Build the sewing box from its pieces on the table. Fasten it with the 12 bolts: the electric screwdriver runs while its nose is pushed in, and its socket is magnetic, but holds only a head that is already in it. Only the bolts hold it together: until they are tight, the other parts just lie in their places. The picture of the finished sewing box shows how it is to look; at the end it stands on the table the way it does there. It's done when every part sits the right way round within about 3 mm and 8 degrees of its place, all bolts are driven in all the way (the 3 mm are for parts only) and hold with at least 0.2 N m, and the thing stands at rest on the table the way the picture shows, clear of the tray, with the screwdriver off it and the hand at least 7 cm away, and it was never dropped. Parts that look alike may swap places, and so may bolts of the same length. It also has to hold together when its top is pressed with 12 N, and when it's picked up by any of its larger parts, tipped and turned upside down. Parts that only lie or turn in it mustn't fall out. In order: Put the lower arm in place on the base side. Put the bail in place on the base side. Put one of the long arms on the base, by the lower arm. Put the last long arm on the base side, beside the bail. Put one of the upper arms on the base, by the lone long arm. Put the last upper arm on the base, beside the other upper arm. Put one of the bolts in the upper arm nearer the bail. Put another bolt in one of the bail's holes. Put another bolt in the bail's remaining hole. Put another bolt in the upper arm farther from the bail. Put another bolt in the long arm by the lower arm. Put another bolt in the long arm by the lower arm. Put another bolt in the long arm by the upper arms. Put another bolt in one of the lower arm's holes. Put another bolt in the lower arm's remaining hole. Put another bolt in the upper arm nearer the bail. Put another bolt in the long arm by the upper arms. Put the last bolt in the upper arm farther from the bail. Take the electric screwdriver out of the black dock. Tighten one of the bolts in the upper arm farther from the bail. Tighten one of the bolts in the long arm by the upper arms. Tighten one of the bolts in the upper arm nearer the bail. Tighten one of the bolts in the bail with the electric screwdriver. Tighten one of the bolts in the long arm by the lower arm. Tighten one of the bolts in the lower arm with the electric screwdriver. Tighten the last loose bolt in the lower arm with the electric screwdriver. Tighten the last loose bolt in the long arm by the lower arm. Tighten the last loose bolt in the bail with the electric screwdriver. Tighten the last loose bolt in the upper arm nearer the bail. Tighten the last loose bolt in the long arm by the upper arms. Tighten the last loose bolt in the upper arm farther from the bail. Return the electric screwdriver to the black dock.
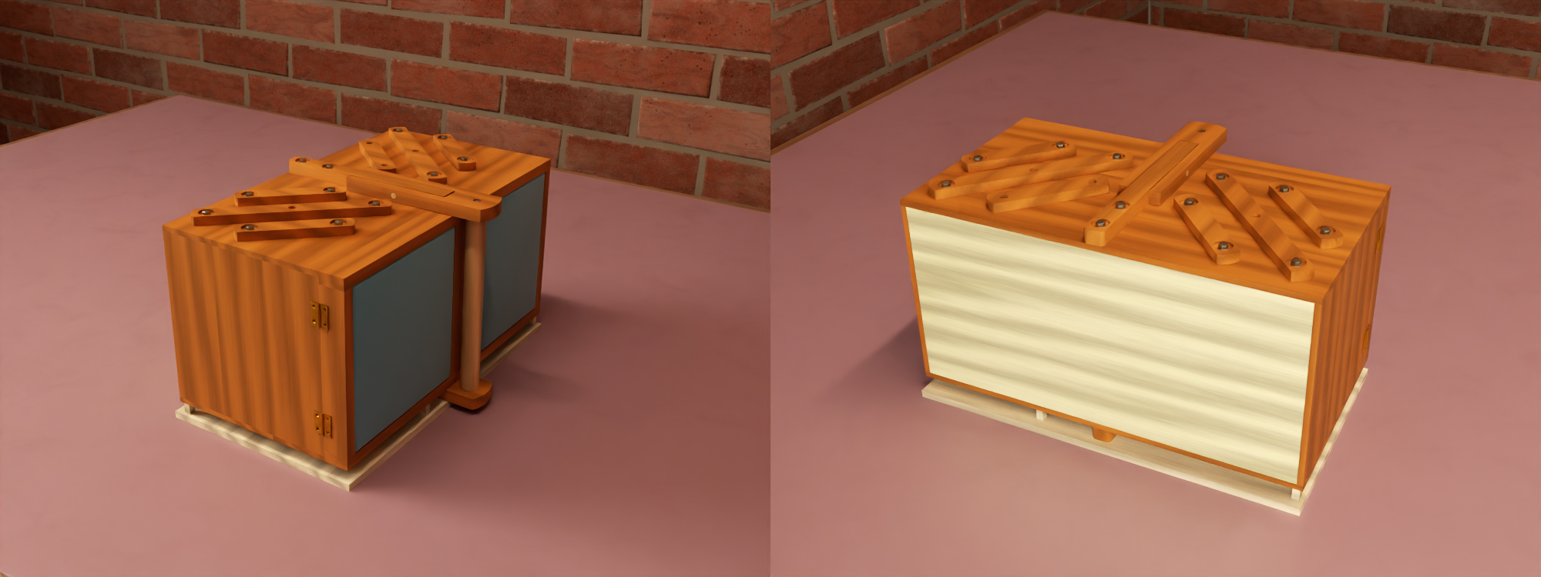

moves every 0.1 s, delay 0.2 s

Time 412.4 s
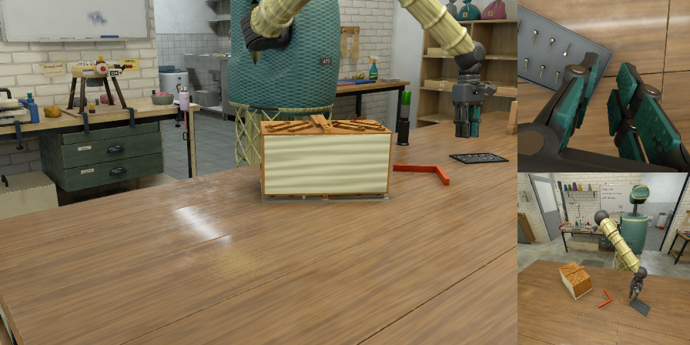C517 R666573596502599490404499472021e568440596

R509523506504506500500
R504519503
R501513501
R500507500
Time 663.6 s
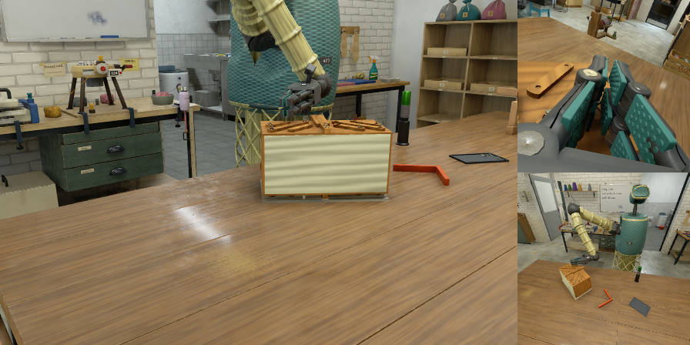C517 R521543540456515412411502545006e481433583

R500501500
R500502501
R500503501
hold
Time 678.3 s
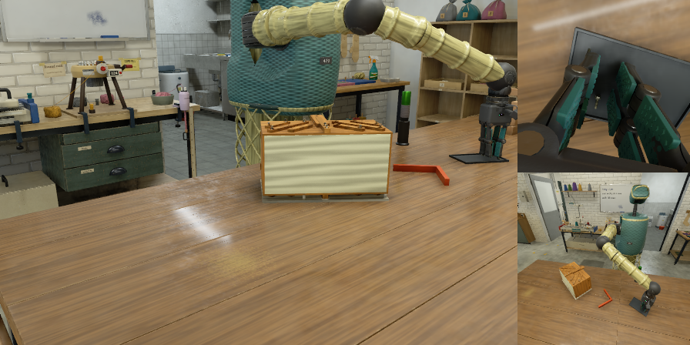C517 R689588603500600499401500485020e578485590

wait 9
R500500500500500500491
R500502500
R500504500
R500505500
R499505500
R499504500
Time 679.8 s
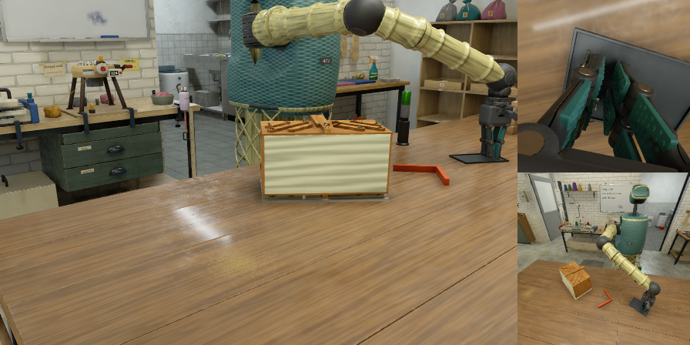C517 R689589603500600499401500485011e579485590

R500503500
R500502500
hold
hold
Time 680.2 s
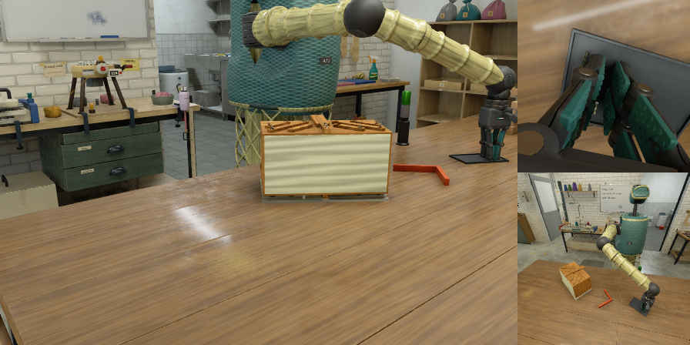C517 R689591603500600499401500485011e579486590

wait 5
R500502500500500500494
R500502500500500500494
R500502500499500500494
hold
hold
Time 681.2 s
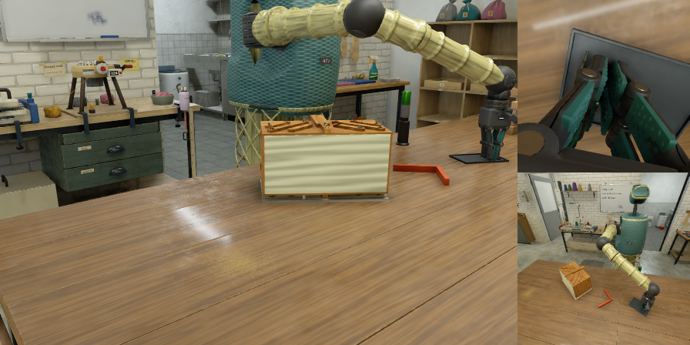C517 R689591603500600499401500485006e579486590

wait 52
R500501500
R499492500
R497482498499500499500
R488475493496502499500e485480492
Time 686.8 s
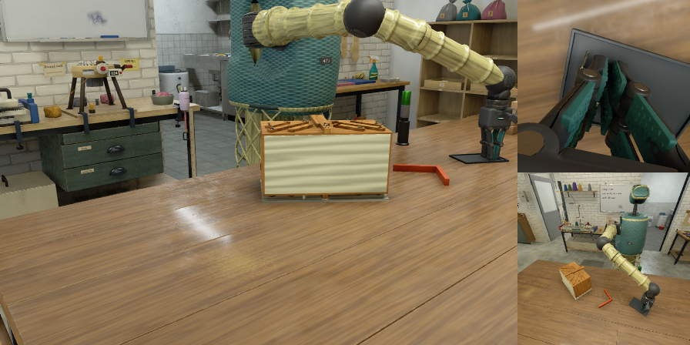C517 R689591603500600499401500485006e579486590

R476476487493503499500
R467477482490504498500
R460476478489505498500
R458476477489505499500
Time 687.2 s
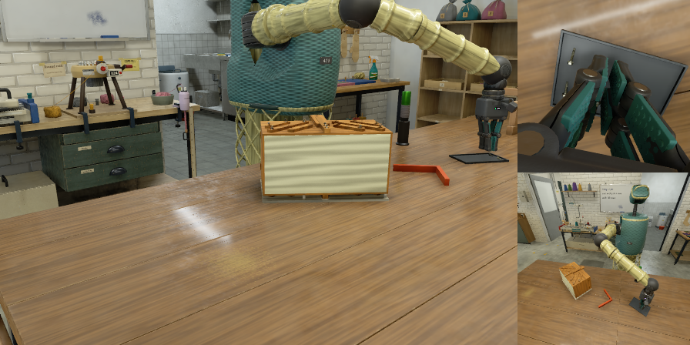C517 R683582600501600493401501488006e573478587

R458478477488505500500
R459479479488505500500
R460478479488506500500
R459478478488506500500
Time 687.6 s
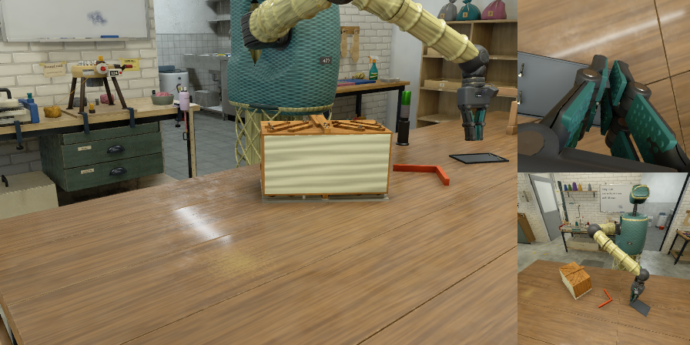C517 R666573590503597476400502494006e559462582

R458479479488506500500
R458480479487506501500e474475500
R457479478487506501500
R458480478487506501500
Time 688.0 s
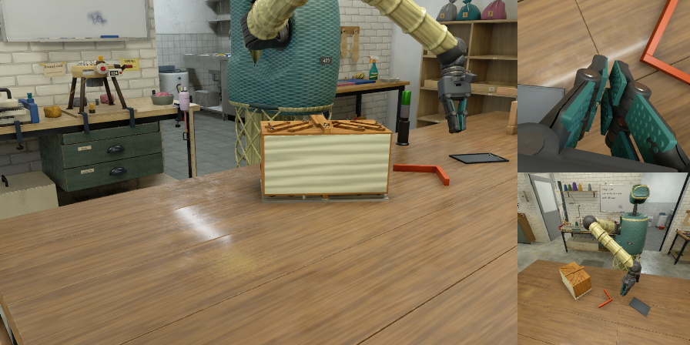C517 R648563581502591459400503502006e547449582

R459481479487506501500
R462484480488506502500
R466487481490505502500
R475491485492504502500
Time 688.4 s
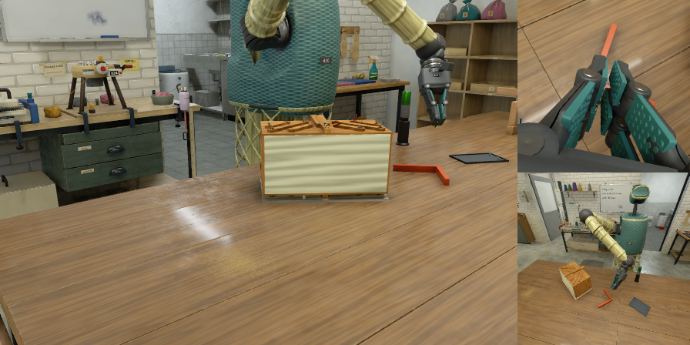C517 R630555572498582442401504510006e535439582

R483493488494503501500
R484493490495503501500
R479491488493504501500
R470488484491505502500
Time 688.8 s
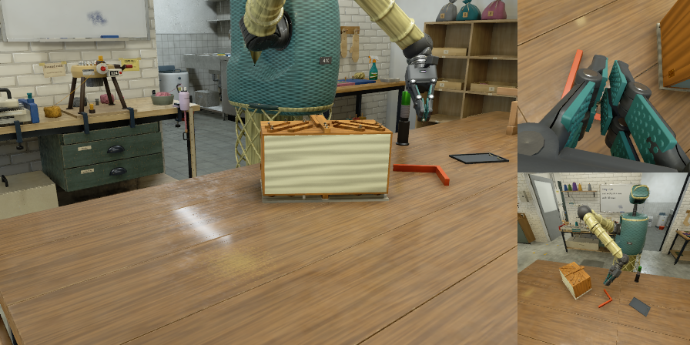C517 R618551565493574434401504515006e529434583

R462486481489506502500
R459485479488506502500
R458486478487506503500
R459486478487507503500
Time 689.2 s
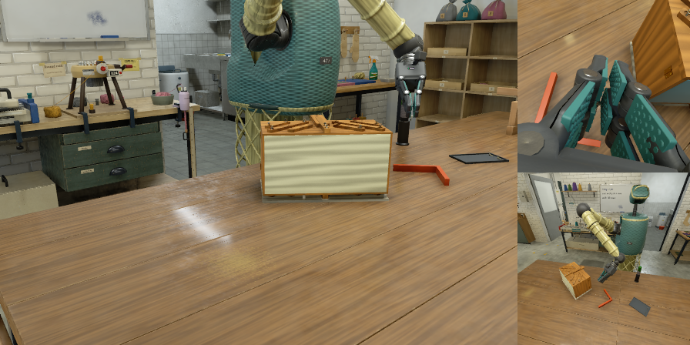C517 R606546558487565425402505521006e523430584

R459486479487507503500
R459487479487507504500
R459490478487507504500
R459492477488507504500
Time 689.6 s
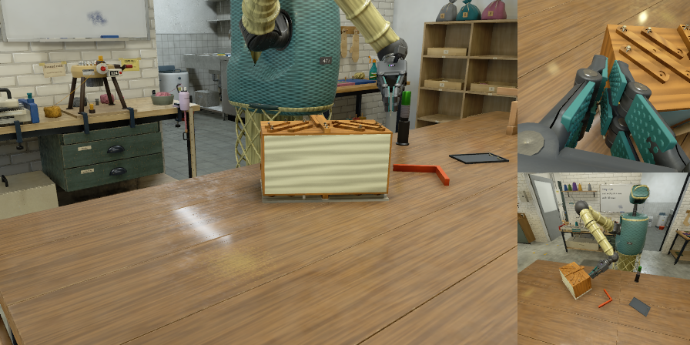C517 R588540549478550416404506529006e516427585

R458492477488507504500
R458492477488507505500
R459493478488507505500
R464497480489506504500e498503498
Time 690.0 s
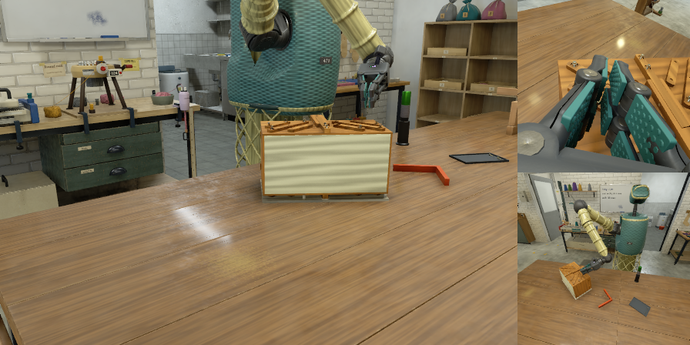C517 R570536539467533412407507537006e510426585

R470501483491505504500
R481507489494504503500
R491512495
R498512498
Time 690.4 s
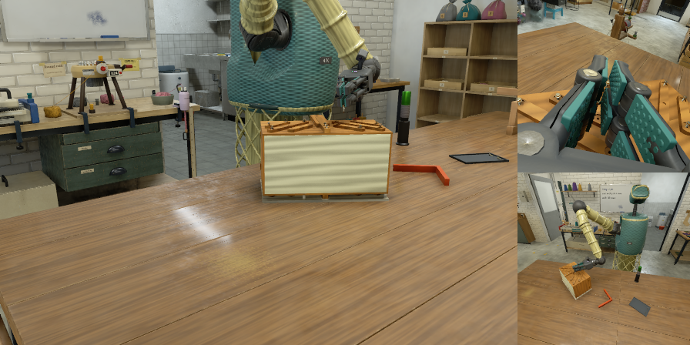C517 R554535531458518411410508543006e508427584

R501508499499500500500
hold
hold
hold
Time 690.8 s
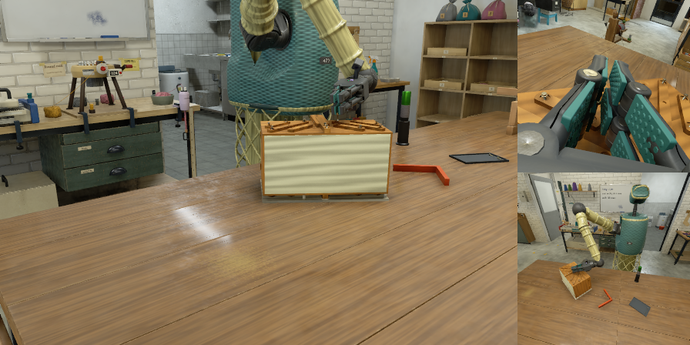C517 R552539529456515411411508545006e510431582

hold
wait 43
R500501500
R501504500
R501505500
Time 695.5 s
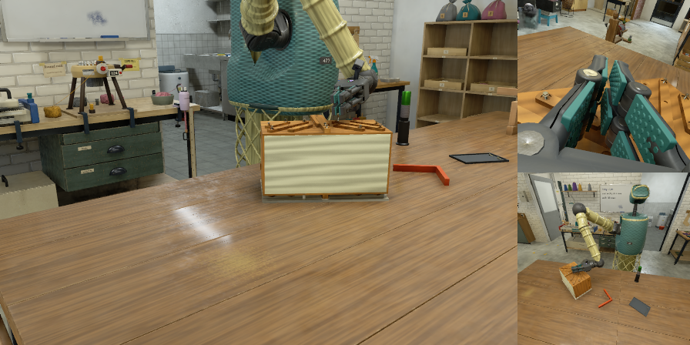C517 R552539529457515411411508545006e510431582

R501504500
R500502501
R500501501
R501501500
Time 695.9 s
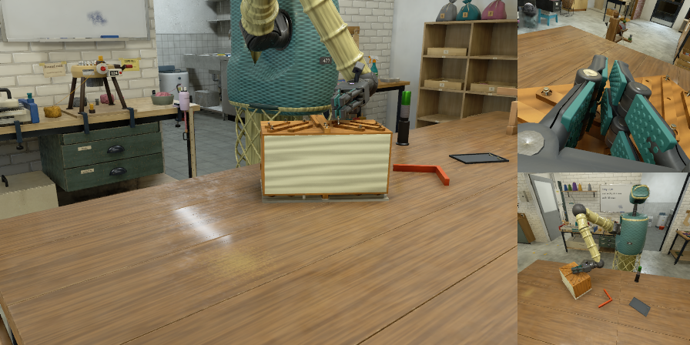C517 R552541529457515411411508545006e511433581

hold
R500501500
R500501500
R500501500
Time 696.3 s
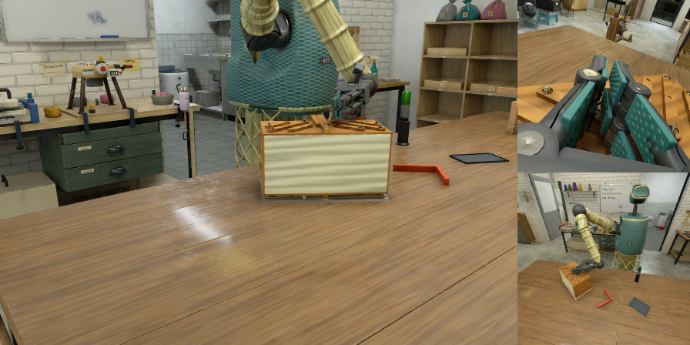C517 R553542529457515411411508545006e511433581

R500501500
R500500500
hold
hold
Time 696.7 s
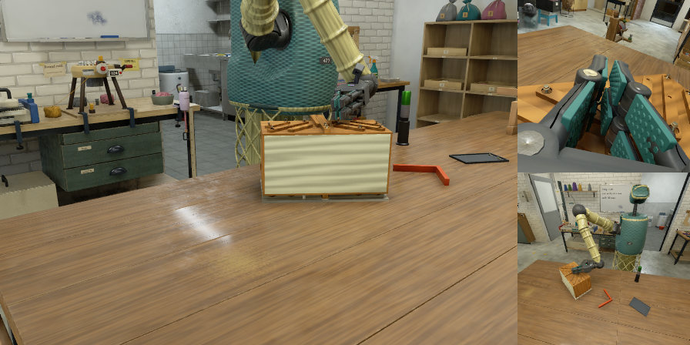C517 R553542529457514411411508545006e511433581

hold
hold
hold
hold
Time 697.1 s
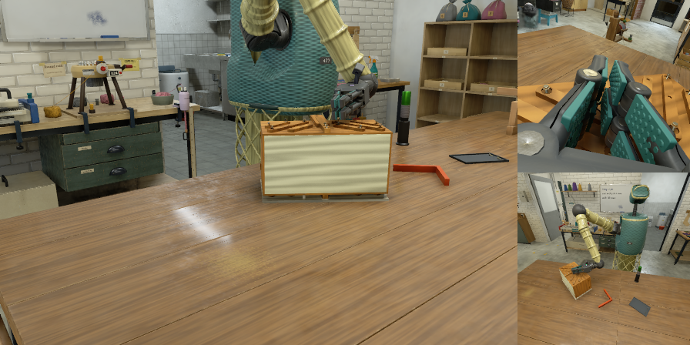C517 R553542529457514411411508545006e511433581

hold
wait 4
R500501501
R500502502
R500501501
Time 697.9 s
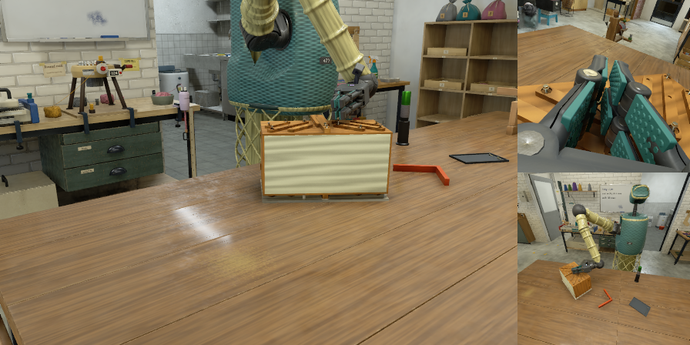C517 R552542529457515411411508545006e511433581

R500500499
R501499499
hold
hold
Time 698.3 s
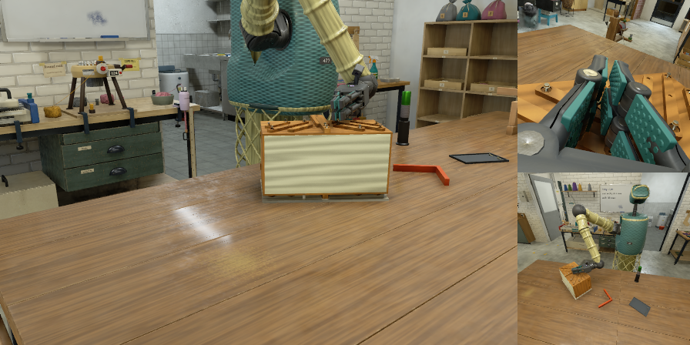C517 R552543529457514411411508545006e511434581

R501500500
R501500501
hold
hold
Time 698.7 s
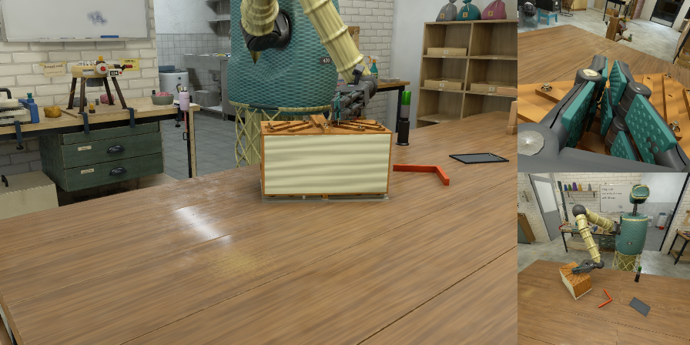C517 R552543529456515411411508545006e511434581

hold
hold
hold
hold
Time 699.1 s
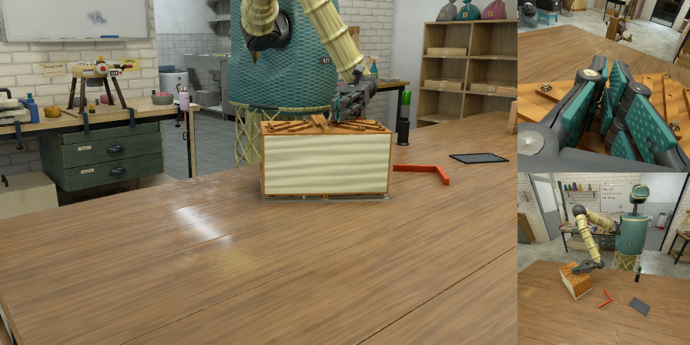C517 R553543529456514411411508545006e511434581

hold
hold
hold
hold
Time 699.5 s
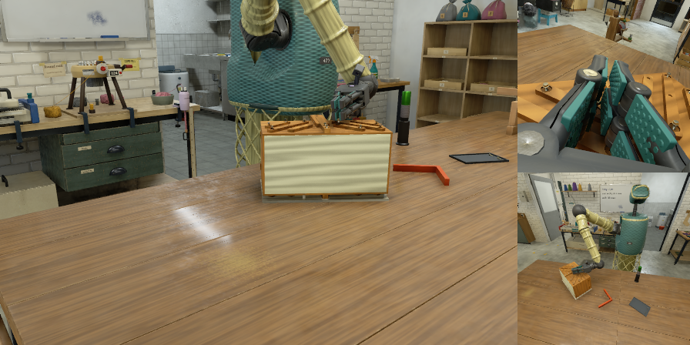C517 R553543529456514411411508545006e511434581

hold
hold
R500501500
R500502500
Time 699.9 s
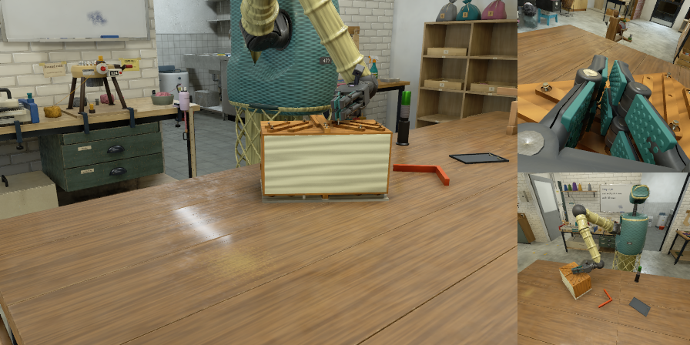C517 R553543529456514411411508545006e511434581

R500502500
R500502501
R500502501
R500503500
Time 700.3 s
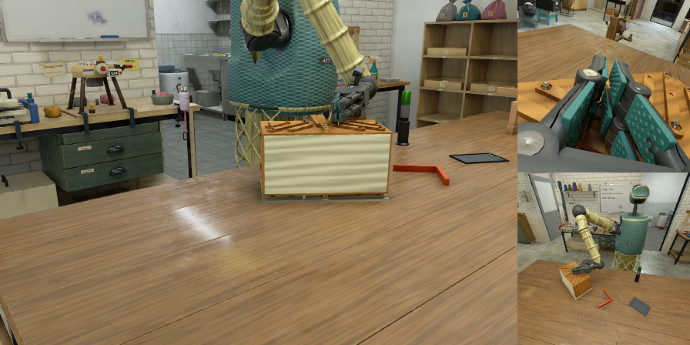C517 R553543529457514411411508545006e512434580

hold
R500501500
hold
hold
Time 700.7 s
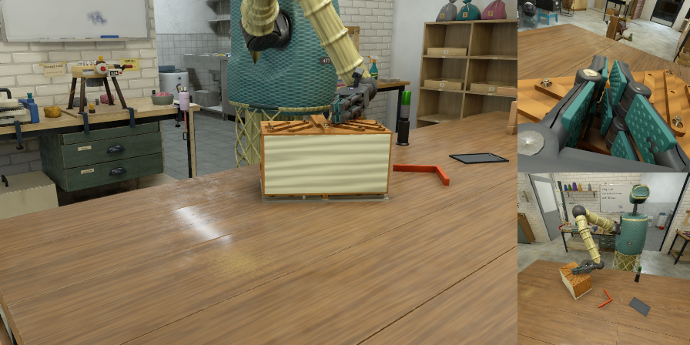C517 R552544529457514411411508545006e512435580

hold
hold
hold
hold
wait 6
